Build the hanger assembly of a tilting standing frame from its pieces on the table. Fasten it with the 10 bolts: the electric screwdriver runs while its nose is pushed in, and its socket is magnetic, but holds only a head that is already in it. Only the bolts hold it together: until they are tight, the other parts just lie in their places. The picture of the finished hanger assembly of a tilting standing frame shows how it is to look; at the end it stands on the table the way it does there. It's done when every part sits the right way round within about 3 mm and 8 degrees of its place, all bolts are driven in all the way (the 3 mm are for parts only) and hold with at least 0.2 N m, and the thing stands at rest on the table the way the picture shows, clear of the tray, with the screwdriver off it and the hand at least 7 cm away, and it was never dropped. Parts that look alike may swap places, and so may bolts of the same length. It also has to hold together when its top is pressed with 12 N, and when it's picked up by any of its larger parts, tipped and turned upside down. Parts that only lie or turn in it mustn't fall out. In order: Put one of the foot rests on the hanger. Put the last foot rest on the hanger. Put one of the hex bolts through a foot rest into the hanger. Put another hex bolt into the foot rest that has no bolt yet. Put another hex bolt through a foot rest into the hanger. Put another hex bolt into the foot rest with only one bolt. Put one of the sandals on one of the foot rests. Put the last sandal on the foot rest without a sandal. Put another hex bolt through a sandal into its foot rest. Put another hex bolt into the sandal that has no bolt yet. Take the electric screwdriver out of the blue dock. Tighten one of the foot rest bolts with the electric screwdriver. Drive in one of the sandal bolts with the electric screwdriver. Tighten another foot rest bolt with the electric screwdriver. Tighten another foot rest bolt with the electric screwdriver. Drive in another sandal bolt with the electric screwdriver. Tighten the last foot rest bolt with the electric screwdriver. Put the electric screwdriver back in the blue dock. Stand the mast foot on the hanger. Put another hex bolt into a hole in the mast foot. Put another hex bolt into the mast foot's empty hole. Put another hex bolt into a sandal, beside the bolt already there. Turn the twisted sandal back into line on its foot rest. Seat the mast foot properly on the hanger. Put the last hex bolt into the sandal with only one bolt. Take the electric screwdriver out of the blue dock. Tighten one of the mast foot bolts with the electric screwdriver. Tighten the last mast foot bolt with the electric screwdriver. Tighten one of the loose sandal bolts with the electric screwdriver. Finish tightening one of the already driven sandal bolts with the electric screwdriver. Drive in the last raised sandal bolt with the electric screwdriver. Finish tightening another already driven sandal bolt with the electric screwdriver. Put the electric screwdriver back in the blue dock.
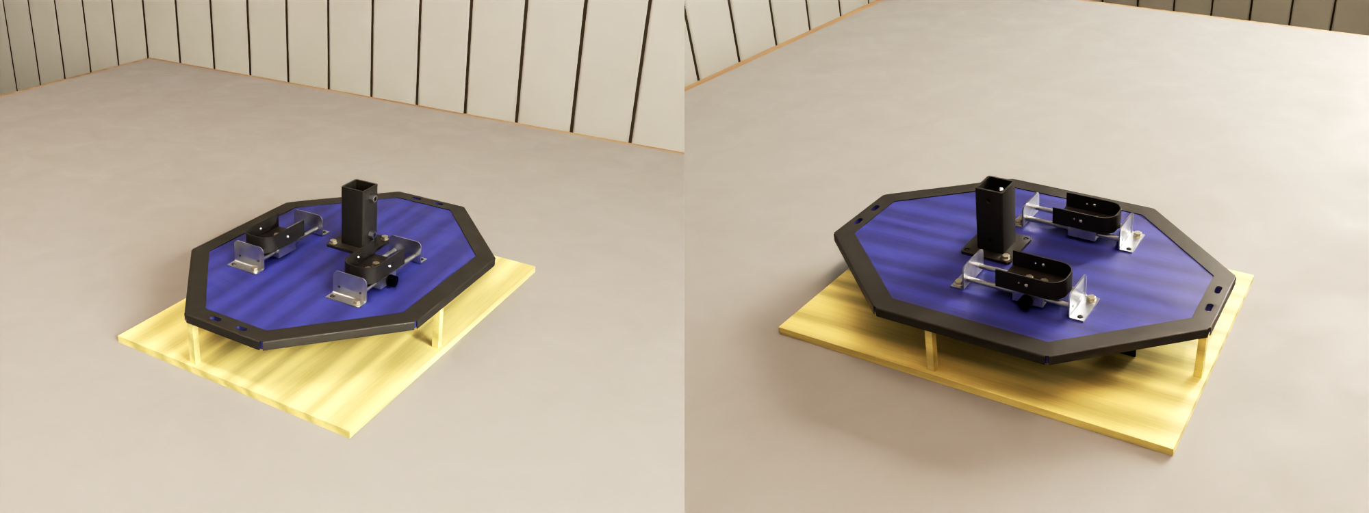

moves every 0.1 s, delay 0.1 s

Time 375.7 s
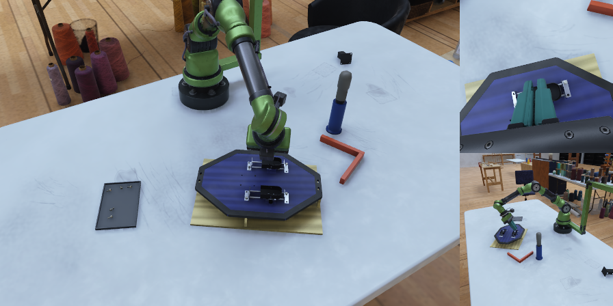C543 R520670432507585552599500487006e493592471

hold
hold
R500500501
hold
hold
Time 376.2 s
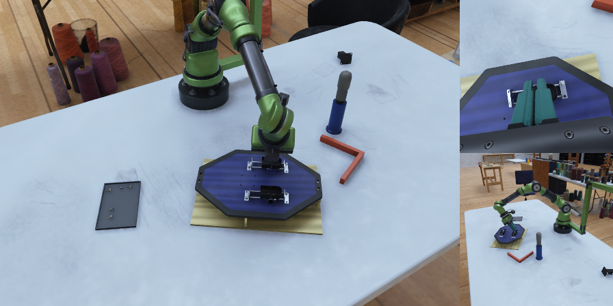C543 R521671432505587550600500490006e495591471

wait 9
R500501500
R499503499
R498506499
R498506499
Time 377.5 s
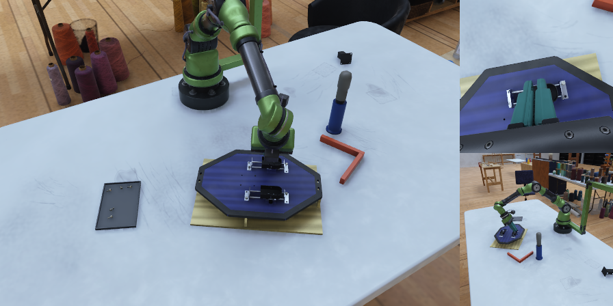C543 R521672432505587550600500490006e495592471

R499506500
R500505501
R500504501
R501503500
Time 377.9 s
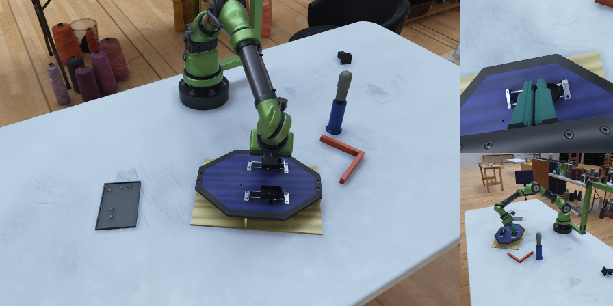C543 R521674432505587550600500490006e495592471

hold
R500502500
hold
hold
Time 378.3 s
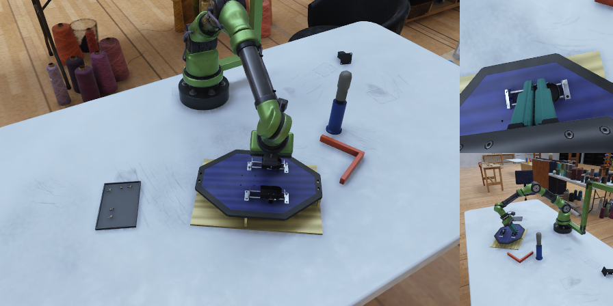C543 R521675432505587550600500490006e495593470

hold
hold
hold
R500502500
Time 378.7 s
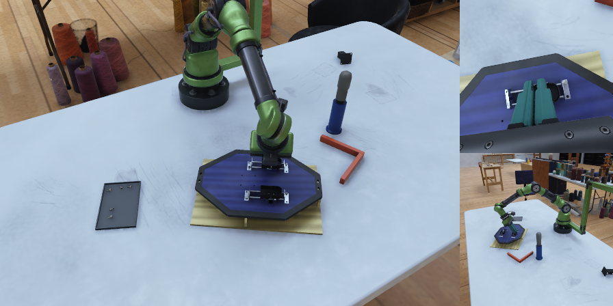C543 R521675432505587550600500490006e495593470

hold
R500502499
R500502499
R500500499
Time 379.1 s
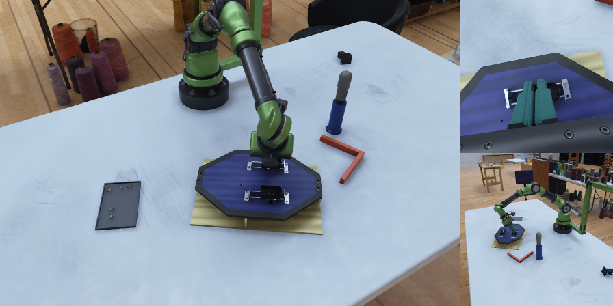C543 R521675432505587550600500490006e495593470

R500500499
hold
R500500500
hold
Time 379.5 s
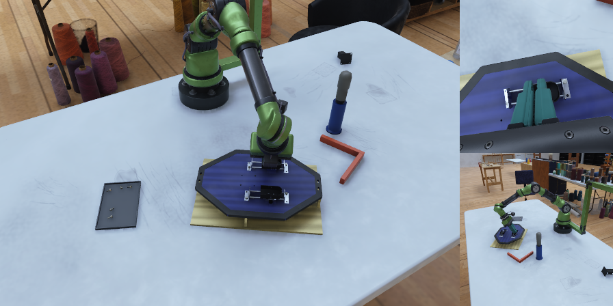C543 R521675432505587550600500490006e495593470

hold
hold
hold
hold
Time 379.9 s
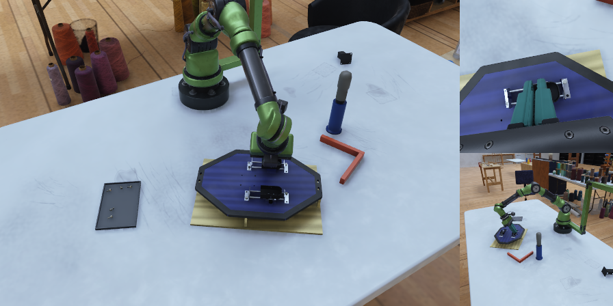C543 R521675432505587550600500490006e495593470

hold
hold
R500500501500500500515
R500500501500500500504
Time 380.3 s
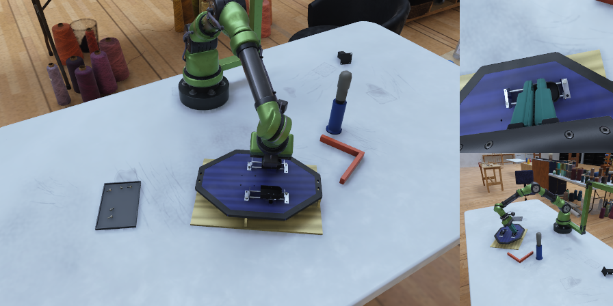C543 R521675432505587550600500490006e495593470

R500498500
R500494499
R500490499
R500488500
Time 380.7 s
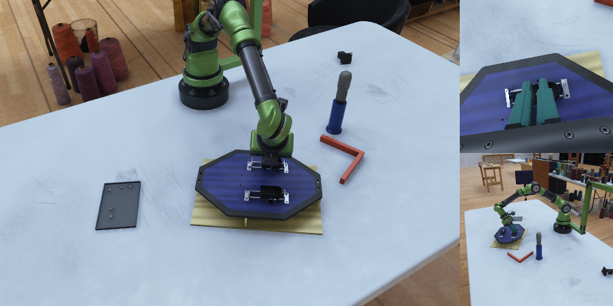C543 R521674432505587550600500490010e495593470

R500487500500500500540
R500486500500500500540
R500488500500500500540
R500494500500500500540
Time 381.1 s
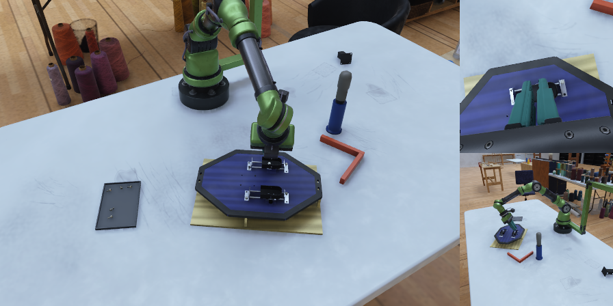C543 R521668432505587549600500490010e494591472

R500499500500500500540
R500500500500500500532
hold
hold
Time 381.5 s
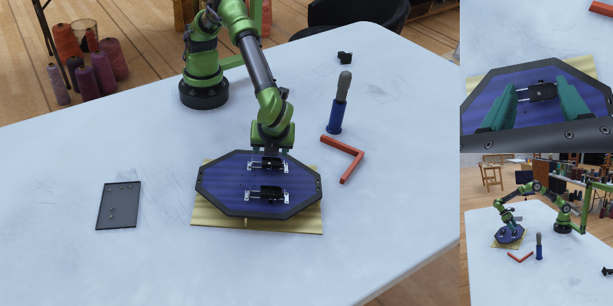C543 R521667432505587549600500490060e494590472

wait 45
R499500500500499500460
R490500499498494500460
R478500497496489500460
R463500495493482500500
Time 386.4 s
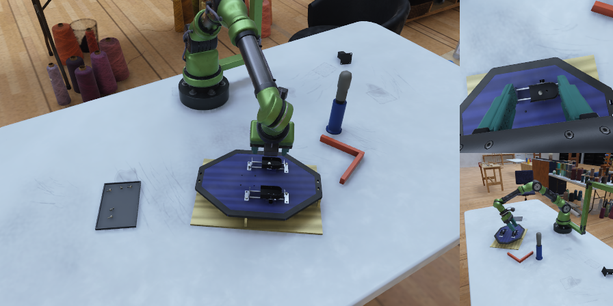C543 R519667432503587549600500494060e494590472

R452501494491476499461
R448501493490473498500
R447502493490472497500
R446503493490472496500
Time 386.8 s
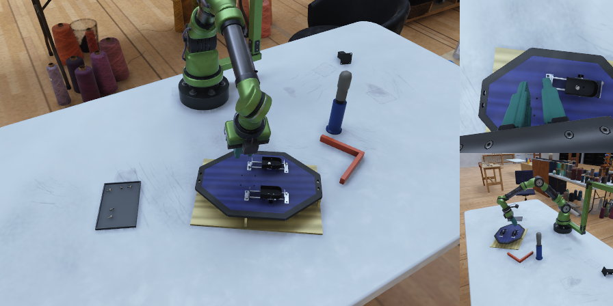C543 R501668429491593536597499526020e487583477

R446505493490472496500
R447506492491472495500
R448507492492472493500
R448509493492472492500
